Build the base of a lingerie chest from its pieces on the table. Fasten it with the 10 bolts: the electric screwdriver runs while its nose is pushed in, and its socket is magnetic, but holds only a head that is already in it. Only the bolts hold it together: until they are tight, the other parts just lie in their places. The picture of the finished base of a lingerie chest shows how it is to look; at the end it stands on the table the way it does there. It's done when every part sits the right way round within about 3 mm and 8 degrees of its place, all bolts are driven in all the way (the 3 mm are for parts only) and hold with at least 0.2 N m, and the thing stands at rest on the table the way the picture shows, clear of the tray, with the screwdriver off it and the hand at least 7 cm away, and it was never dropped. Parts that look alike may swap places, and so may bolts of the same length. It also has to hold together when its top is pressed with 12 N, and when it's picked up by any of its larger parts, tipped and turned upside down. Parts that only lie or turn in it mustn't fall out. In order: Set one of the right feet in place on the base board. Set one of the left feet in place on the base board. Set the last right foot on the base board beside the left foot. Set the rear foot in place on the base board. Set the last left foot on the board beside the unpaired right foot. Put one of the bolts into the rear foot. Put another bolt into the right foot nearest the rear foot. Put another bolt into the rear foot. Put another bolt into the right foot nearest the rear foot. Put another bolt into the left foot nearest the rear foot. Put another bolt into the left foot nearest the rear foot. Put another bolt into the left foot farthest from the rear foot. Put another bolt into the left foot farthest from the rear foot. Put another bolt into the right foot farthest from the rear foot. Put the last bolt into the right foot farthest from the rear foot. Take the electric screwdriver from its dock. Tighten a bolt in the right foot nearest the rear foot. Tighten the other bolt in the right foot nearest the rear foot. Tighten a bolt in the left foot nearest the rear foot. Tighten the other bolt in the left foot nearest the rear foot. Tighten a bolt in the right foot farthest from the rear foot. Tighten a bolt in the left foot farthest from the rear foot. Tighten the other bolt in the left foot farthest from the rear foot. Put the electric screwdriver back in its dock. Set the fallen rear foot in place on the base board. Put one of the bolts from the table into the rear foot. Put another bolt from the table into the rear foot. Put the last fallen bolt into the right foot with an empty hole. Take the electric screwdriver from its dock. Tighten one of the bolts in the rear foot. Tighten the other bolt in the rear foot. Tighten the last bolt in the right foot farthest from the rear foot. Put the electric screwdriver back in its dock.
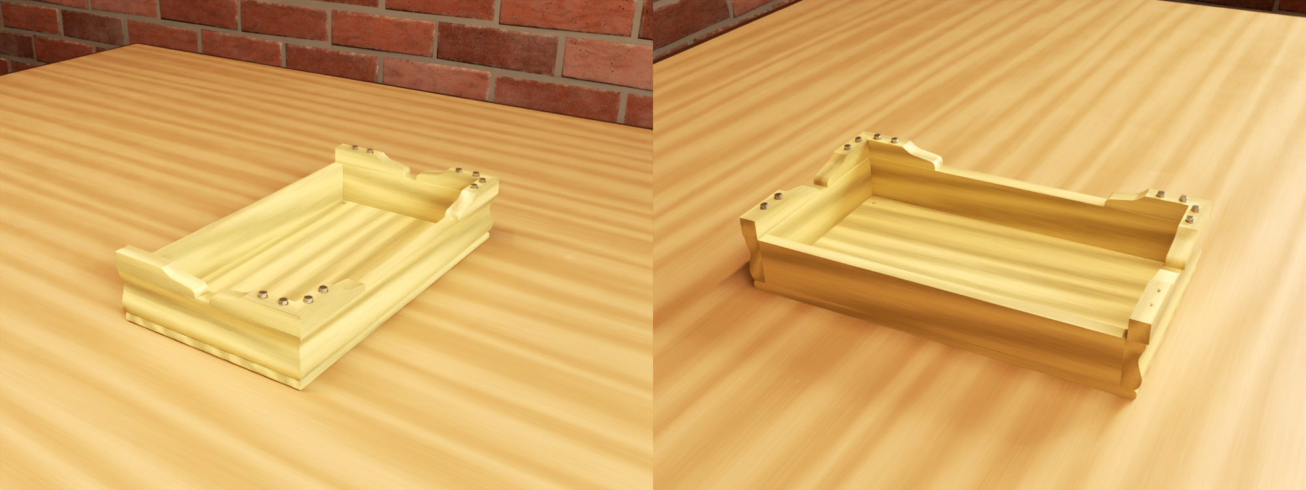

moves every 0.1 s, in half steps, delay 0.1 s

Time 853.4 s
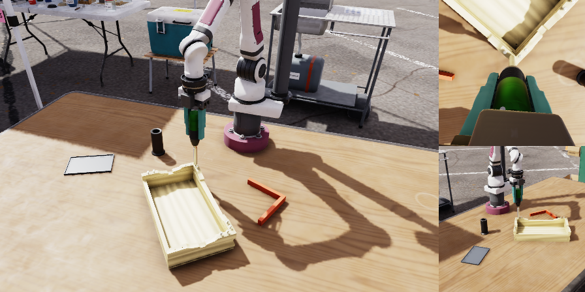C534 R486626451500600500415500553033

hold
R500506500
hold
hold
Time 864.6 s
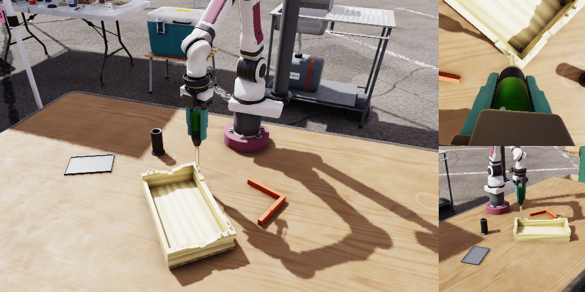C534 R488624447500600500415500553033

hold
hold
hold
hold
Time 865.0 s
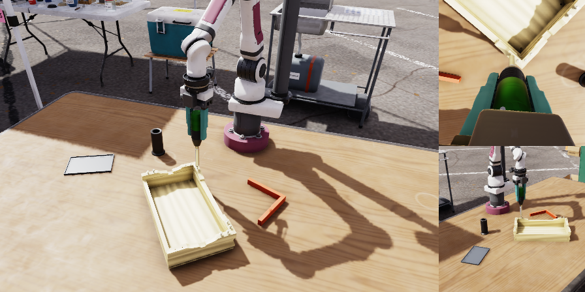C534 R488624447500600500415500553033

hold
hold
hold
hold
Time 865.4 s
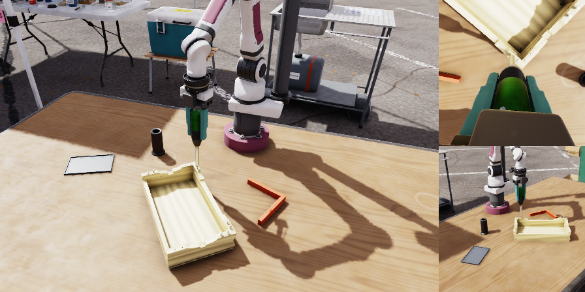C534 R488624447500600500415500553033

hold
hold
hold
hold
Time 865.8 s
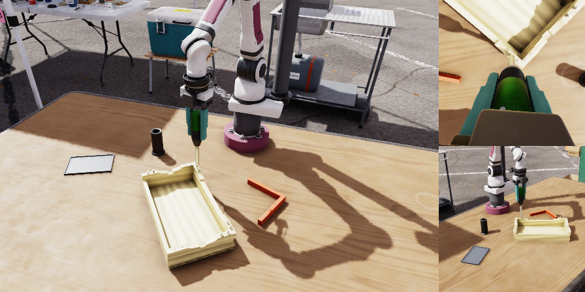C534 R488624447500600500415500553033

hold
hold
hold
hold
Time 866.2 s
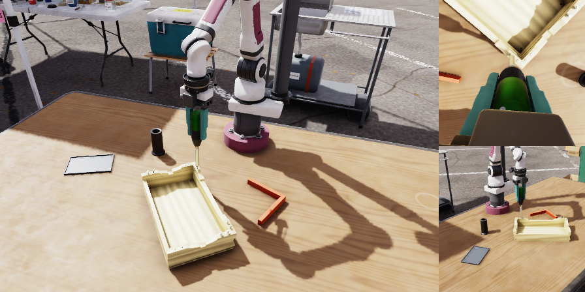C534 R488624447500600500415500553033

hold
hold
hold
hold
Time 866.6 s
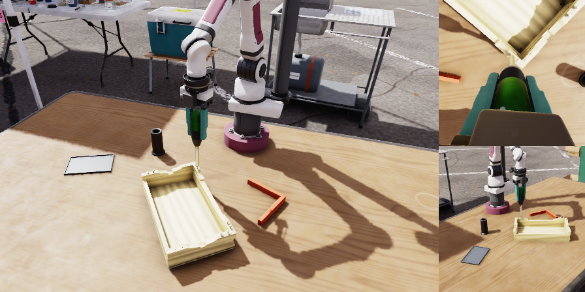C534 R488624447500600500415500553033

hold
hold
hold
hold
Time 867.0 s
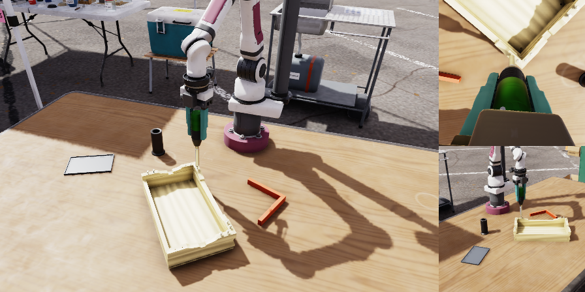C534 R488624447500600500415500553033

hold
R500500500
R500504500
R501506502
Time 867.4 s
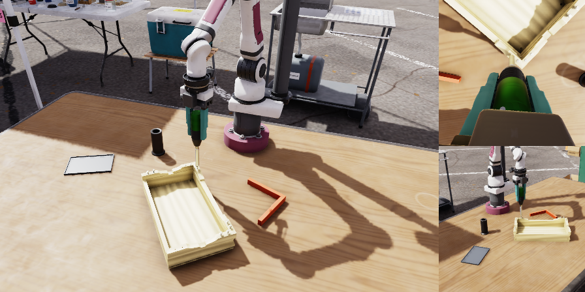C534 R488624447500600500415500553033

R501508502
R500508500
R500508500
hold
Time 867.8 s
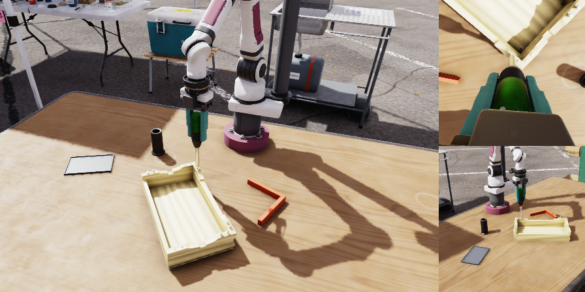C534 R488625447500600500415500553033

hold
R500506500
R500506500500498500500
hold
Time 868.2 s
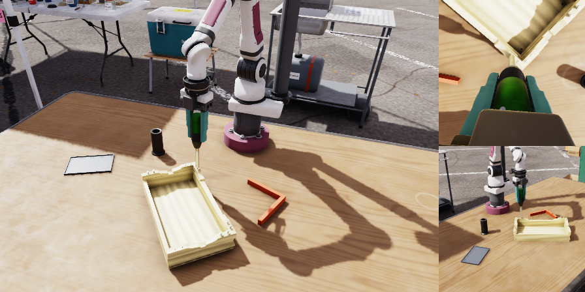C534 R488626447500600499415500553033

hold
R500506500
hold
hold
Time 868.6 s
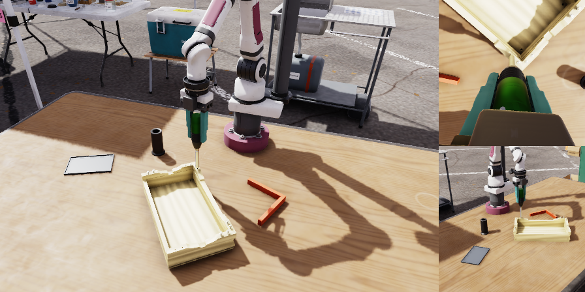C534 R488626447500600499415500553033

R500506500
hold
hold
R500506500
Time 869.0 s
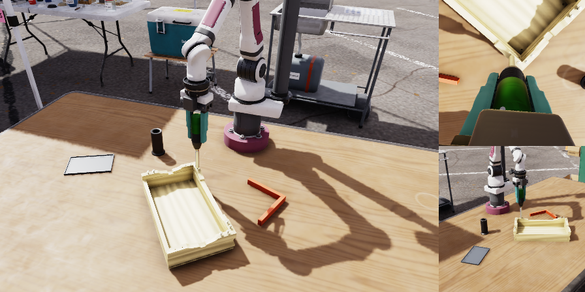C534 R488627447500600499415500553033

hold
hold
R501506502
hold
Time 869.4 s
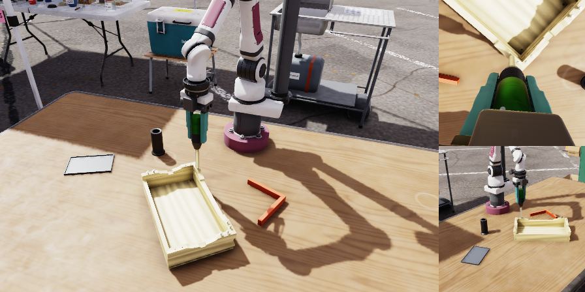C534 R488627447500600499415500553033

R500506500
hold
R500506500
hold
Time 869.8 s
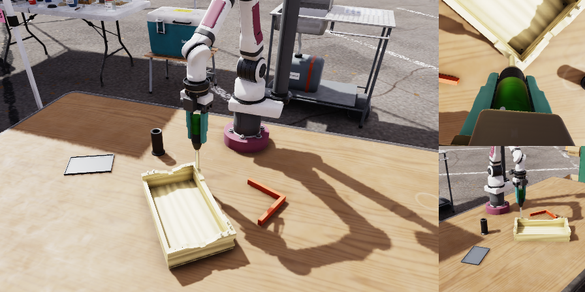C534 R488627447500600499415500553033

hold
R500506500
hold
R500506500
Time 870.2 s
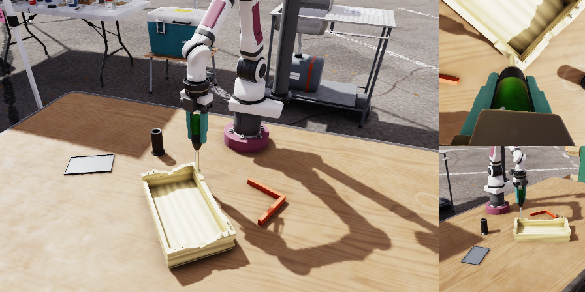C534 R488627447500600499415500553033

hold
R501506502
hold
R500506500
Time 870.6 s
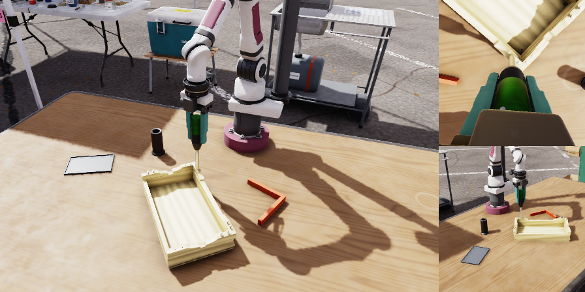C534 R488627447500600499415500553033

hold
R500506500
hold
R500506500
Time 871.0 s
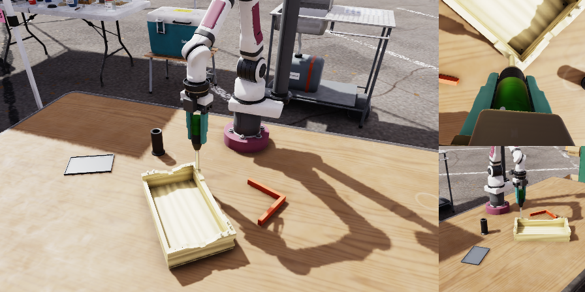C534 R488628447500600499415500553033

hold
R500506500
hold
R501506502
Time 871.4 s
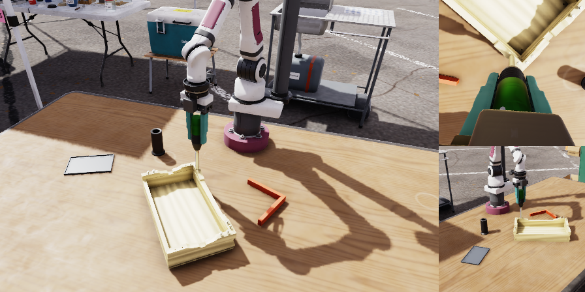C534 R488628447500600499415500553033

hold
R500506500
hold
R500508500
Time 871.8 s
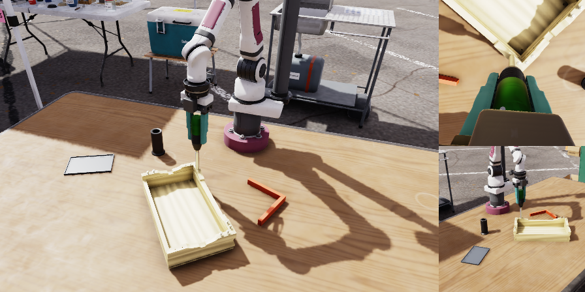C534 R488628447500600499415500553033

hold
hold
hold
hold
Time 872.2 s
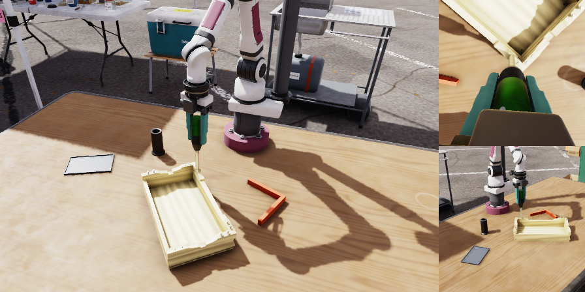C534 R488628447500600499415500553033

hold
hold
hold
hold
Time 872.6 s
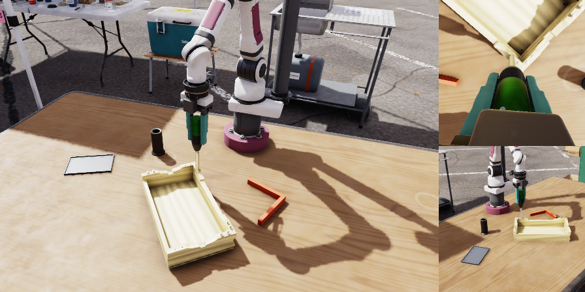C534 R488628447500600499415500553033

R500508500
hold
hold
hold
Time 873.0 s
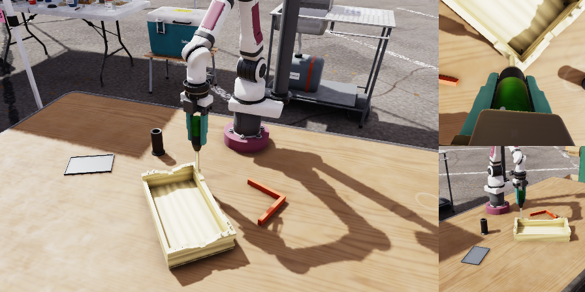C534 R488628447500600500415500553033

hold
hold
hold
hold
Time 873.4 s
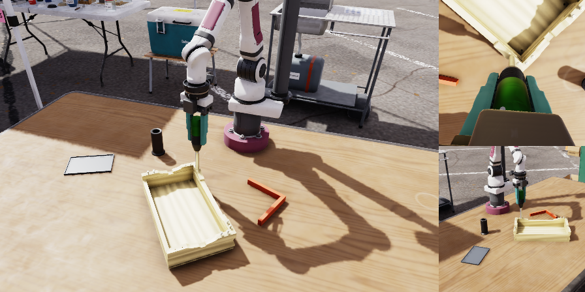C534 R488628447500600499415500553033

R501504502
R501500502
R500500500502500499500
R500500496507500502500
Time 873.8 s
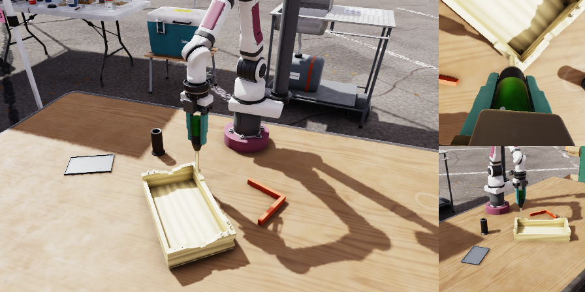C534 R488628447500600499415500553033

R503502490511500502500
R504504488516500503500
R505504485518500504500
R504506483519500506500
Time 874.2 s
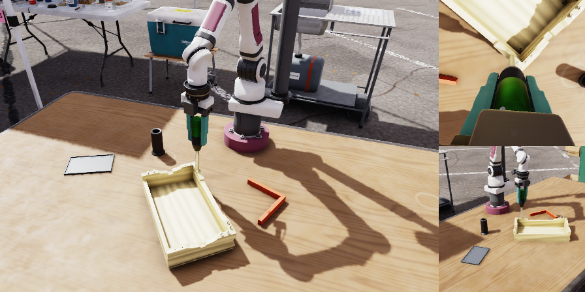C534 R488628445498600507415495552033

R504506483521500505500
R504506483521500505500
R504508483518500504500
R505508485517502504500
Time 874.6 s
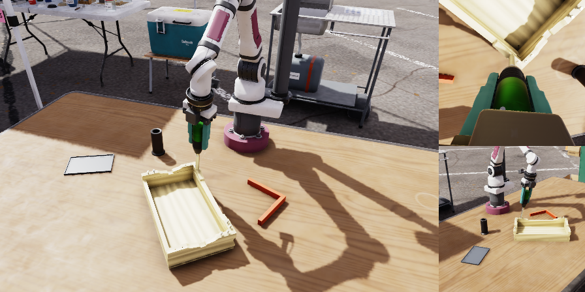C534 R489628442495597522415484551033

R504508488514500503500
R503506490511500502500
R502502495
R500498500
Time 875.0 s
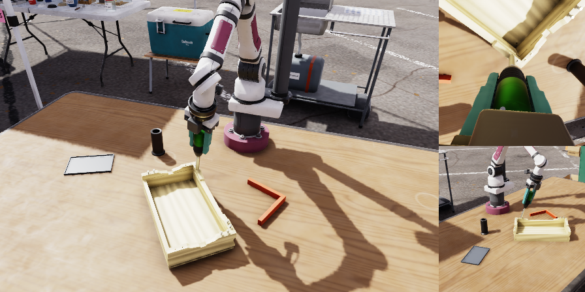C534 R490629439492594533416476549033

R499490503497500499500
R498482507493500498500
R502476499491500499500
R508472486493500498500
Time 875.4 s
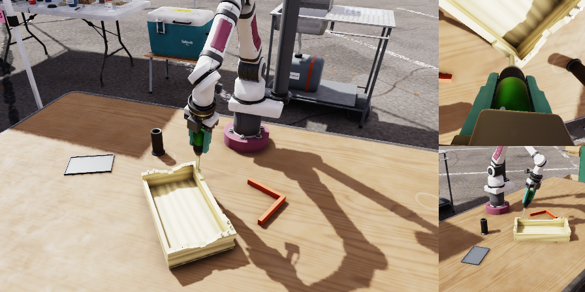C534 R490628439493595530416478549033

R515476465492500496500
R523478448488500496500
R529484434484500497500
R533490423483500496500
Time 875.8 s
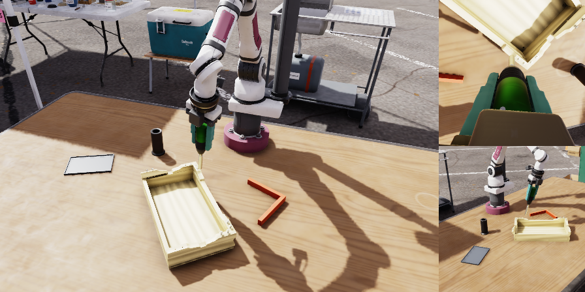C534 R492623433495597524416483551033

R536496418483500496500
R536498418482500496500
R536498418482500496500
R536496418481500494500
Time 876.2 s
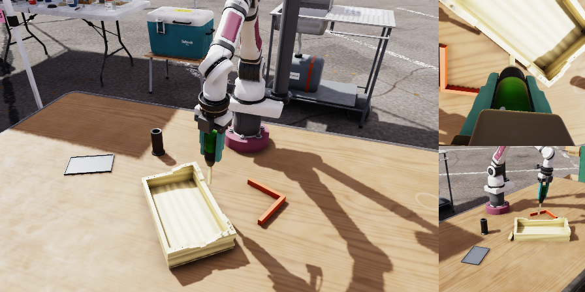C534 R499621417497599513415490552033

R534498421483500496500
R531502429486500497500
R526508439489500498500
R522510449
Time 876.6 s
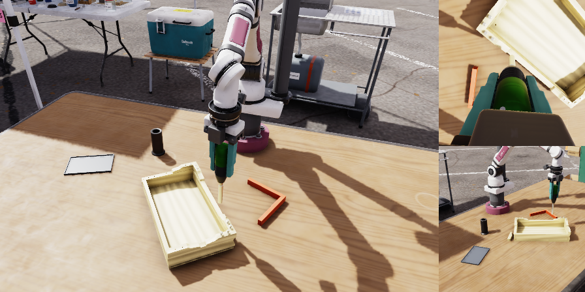C534 R506621401499600503415498553033

R514510463496500500500
R510510475
R506506487
hold
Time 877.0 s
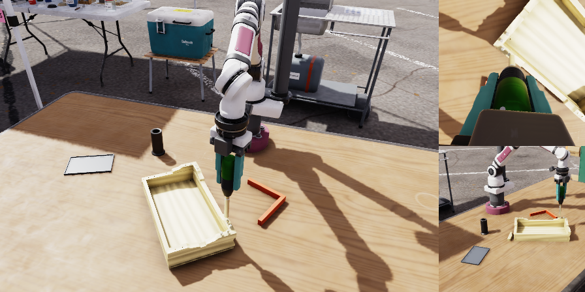C534 R509623393500600500415500553033

hold
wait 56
R502500499
R502502499
R502502499
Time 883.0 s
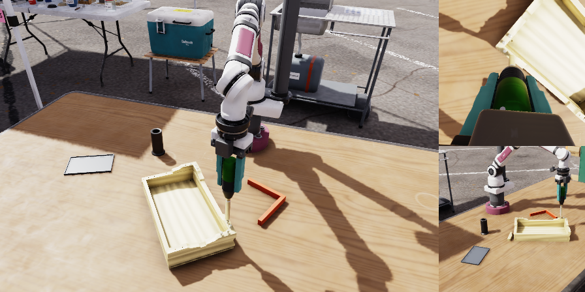C534 R510624393500600500415500553033

hold
hold
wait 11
R501498502
hold
